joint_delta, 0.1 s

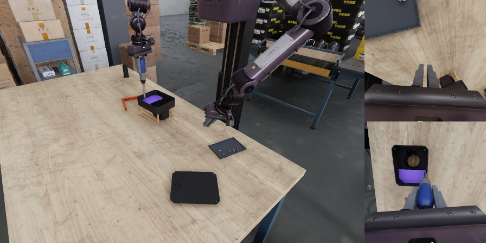R joints 102 20 -126 92 -58 10 56, 493 -104 1046, 0 0 -100, 97 26 0, 30. L joints 38 63 -90 90 -27 6 -12, 364 242 850, 10 -49 -86, 87 -37 32, 7. Torso joints 925. Base. Camera 962 785 1394, -53 -64 -55, -78 63 1

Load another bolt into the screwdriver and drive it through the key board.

R501500500501499500501470 L495491535485440445684501 B500500500
